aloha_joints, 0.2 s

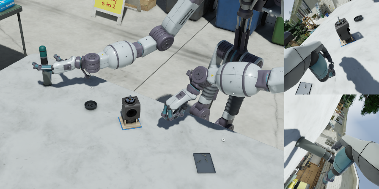R joints 31 16 -1 65 -77 -32 5, 832 -576 147, 26 -96 -2, 96 26 4, 119, tips 21 -14 152, 34 125 155, 9 130 155. L joints 74 48 -105 117 19 -59 83, 547 113 72, 0 0 -100, -98 20 0, 1, tips 24 -43 134, 27 -72 136, 9 -56 79. Torso joints 564. Base. Camera 1482 913 1112, -54 -59 -60, -76 64 5
[1.285, 0.845, -1.838, 2.049, 0.327, -1.027, 1.454, 0.00, 0.024, -0.043, 0.134, 0.027, -0.072, 0.136, 0.009, -0.056, 0.079, 0.545, 0.271, -0.010, 1.142, -1.352, -0.555, 0.079, 1.00, 0.021, -0.014, 0.152, 0.034, 0.125, 0.155, 0.009, 0.130, 0.155, 0.564, 0.000, 0.000, 0.000]

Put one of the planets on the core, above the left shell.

[1.364, 0.845, -1.831, 2.082, 0.421, -1.022, 1.377, 0.00, 0.026, -0.048, 0.131, 0.028, -0.067, 0.133, 0.009, -0.056, 0.078, 0.496, 0.220, 0.005, 1.256, -1.238, -0.590, -0.063, 1.00, 0.021, -0.014, 0.152, 0.034, 0.129, 0.154, 0.009, 0.130, 0.155, 0.563, 0.000, 0.000, 0.000]
